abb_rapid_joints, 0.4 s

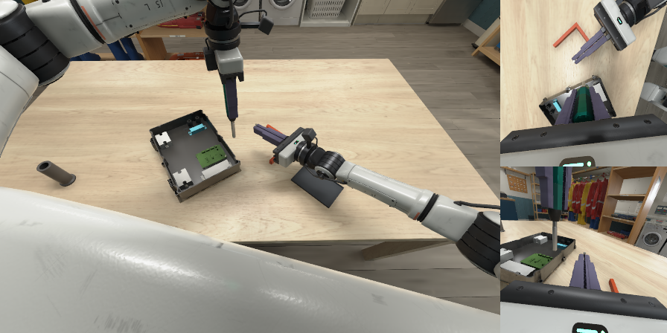R joints 53 24 -87 77 -137 -8 15, 577 99 106, 49 85 -19, 86 -50 0, 2. L joints 91 32 -85 82 -89 96 -10, 528 168 217, -1 -1 -100, -87 -49 1, 29. Torso joints 372. Base. Camera 138 17 568, 53 13 -84, 24 -97 0
T_ROB_R: MoveAbsJ [53.1,23.6,-87.2,76.6,-137.1,-8.4,15.2], vmax, fine, tool0;
T_ROB_R: g_MoveTo 1.7;
T_ROB_L: MoveAbsJ [91.2,31.7,-84.7,82.2,-89.3,96.0,-10.2], vmax, fine, tool0;
T_ROB_L: g_MoveTo 29.0;
Set_torso [372.4];
Set_base [0.0,0.0,0.0];

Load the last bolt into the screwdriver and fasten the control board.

T_ROB_R: g_MoveTo 0.9;
T_ROB_L: MoveAbsJ [95.1,18.6,-84.0,63.8,-88.7,98.8,-15.2], vmax, fine, tool0;
T_ROB_L: g_MoveTo 0.1;
Set_base [-0.1,0.0,0.0];
